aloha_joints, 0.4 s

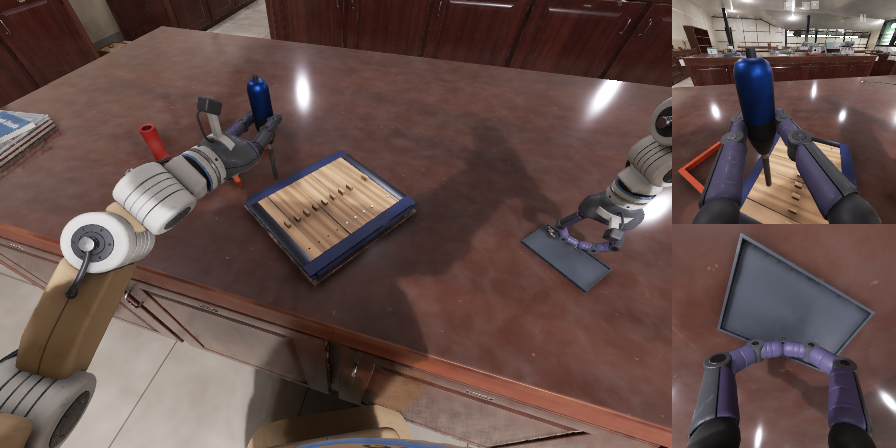R joints 85 55 -100 45 -76 8 34, 404 -577 15, 0 -1 -100, 67 74 -1, 0, tips 0 -8 129, 0 5 129. L joints 34 10 -27 103 -23 -34 128, 574 23 265, 78 -62 -8, -61 -79 5, 24, tips 0 -8 151, 0 -48 156. Torso joints 441. Base. Head -8 50. Camera 104 -13 546, 63 -9 -77, -14 -99 0
[0.592, 0.172, -0.469, 1.804, -0.410, -0.588, 2.229, 0.19, 0.000, -0.008, 0.151, 0.000, -0.048, 0.156, 1.488, 0.958, -1.743, 0.793, -1.322, 0.133, 0.593, 0.00, 0.000, -0.008, 0.129, 0.000, 0.005, 0.129, 0.441, 0.000, 0.000, 0.000, -0.141, 0.874]

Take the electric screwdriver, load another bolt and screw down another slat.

[0.593, 0.172, -0.470, 1.805, -0.410, -0.590, 2.228, 0.07, 0.001, -0.061, 0.100, -0.001, 0.026, 0.139, 1.468, 0.949, -1.743, 0.781, -1.304, 0.137, 0.592, 0.00, 0.000, 0.007, 0.117, 0.000, -0.018, 0.110, 0.441, 0.000, 0.000, 0.000, -0.140, 0.874]
